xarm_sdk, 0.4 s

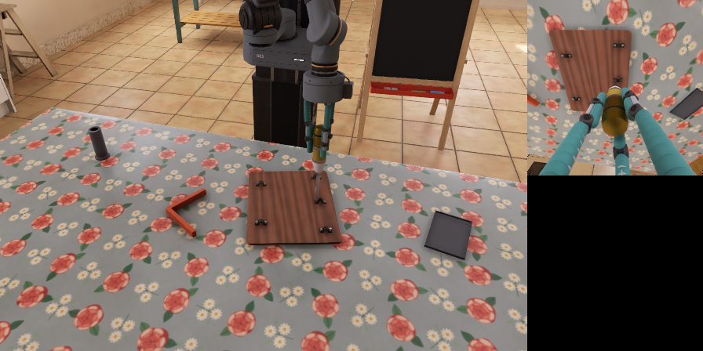R 504 249 179, 14 5 -99, -86 49 -10, 36. Base. Camera 1400 379 766, -76 -24 -60, -30 95 -1
arm.set_servo_cartesian([504.3, 248.9, 178.8, -174.0, 6.4, -119.2])
arm.set_gripper_position(242)
base.move(0.0, 0.0, 0.0)

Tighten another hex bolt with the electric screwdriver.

arm.set_servo_cartesian([502.6, 251.4, 180.8, -174.0, 6.4, -119.2])
arm.set_gripper_position(0)
base.move(-0.1, -0.1, 0.0)
